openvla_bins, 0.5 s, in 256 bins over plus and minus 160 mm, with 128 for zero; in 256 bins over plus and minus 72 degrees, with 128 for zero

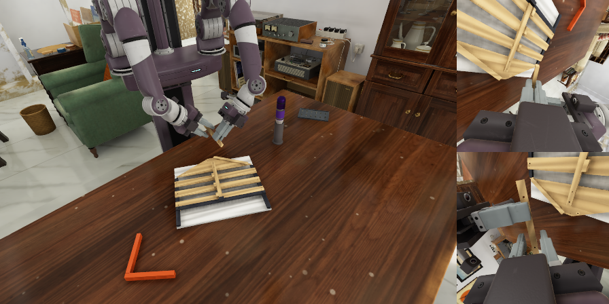R -78 -82 900, 64 28 71, -59 77 24, 29. L -39 -53 871, -59 77 23, -65 -28 -71, 6. Base. Camera 1423, -5 -78 -63

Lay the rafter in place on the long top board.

128 128 128 128 127 128 1 128 128 128 128 128 128 0 128 128 128
